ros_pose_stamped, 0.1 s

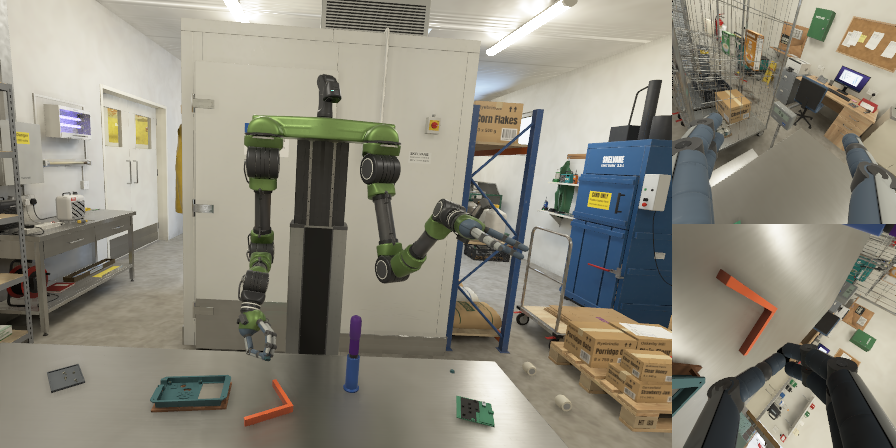R 505 -132 880, 74 49 -46, -3 71 71, 0, tips 0 -7 144, 12 7 146, -12 7 146. L 637 464 1251, 75 60 -29, 66 -73 19, 126, tips 0 75 146, 12 -74 147, -12 -74 147. Base. Camera 1473 0 1433, -98 5 -17, 4 100 6
right_pose: {position: {x: 0.5051, y: -0.1325, z: 0.8804}, orientation: {x: 0.140, y: 0.844, z: 0.355, w: 0.377}}
right_gripper: {position: 0.0000}
right_thumb: {thumb_x: 0.0000, thumb_y: -0.0072, thumb_z: 0.1445}
right_index: {index_x: 0.0115, index_y: 0.0073, index_z: 0.1458}
right_middle: {middle_x: -0.0115, middle_y: 0.0073, middle_z: 0.1458}
left_pose: {position: {x: 0.6367, y: 0.4641, z: 1.2515}, orientation: {x: -0.728, y: -0.342, z: -0.579, w: 0.138}}
left_gripper: {position: 0.1261}
left_thumb: {thumb_x: 0.0000, thumb_y: 0.0745, thumb_z: 0.1459}
left_index: {index_x: 0.0115, index_y: -0.0741, index_z: 0.1465}
left_middle: {middle_x: -0.0115, middle_y: -0.0741, middle_z: 0.1465}
base: {forward: 0.0000, left: 0.0000, turn_left: 0.000}

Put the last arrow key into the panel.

right_pose: {position: {x: 0.5236, y: -0.1519, z: 0.8905}, orientation: {x: 0.235, y: 0.803, z: 0.373, w: 0.401}}
right_thumb: {thumb_x: 0.0000, thumb_y: -0.0057, thumb_z: 0.1439}
right_index: {index_x: 0.0115, index_y: 0.0065, index_z: 0.1451}
right_middle: {middle_x: -0.0115, middle_y: 0.0065, middle_z: 0.1452}
left_pose: {position: {x: 0.6368, y: 0.4641, z: 1.2514}, orientation: {x: -0.728, y: -0.342, z: -0.578, w: 0.138}}
left_thumb: {thumb_x: 0.0000, thumb_y: 0.0752, thumb_z: 0.1454}
